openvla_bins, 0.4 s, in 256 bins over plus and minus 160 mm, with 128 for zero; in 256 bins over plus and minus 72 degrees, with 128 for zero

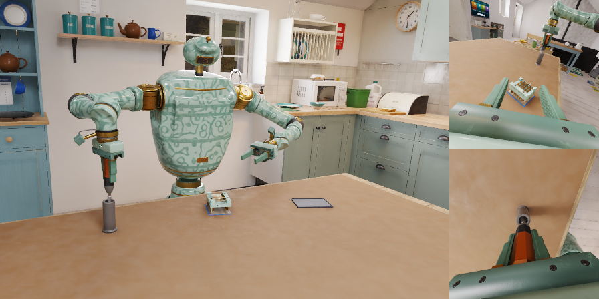R -368 88 1148, -3 97 26, -75 -19 64, 28. L 103 36 1456, -66 34 -66, -74 -18 64, 60. Base. Camera 549, 4 -97 -23

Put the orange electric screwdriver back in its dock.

127 152 133 128 128 128 44 128 128 128 128 128 128 138 128 128 128
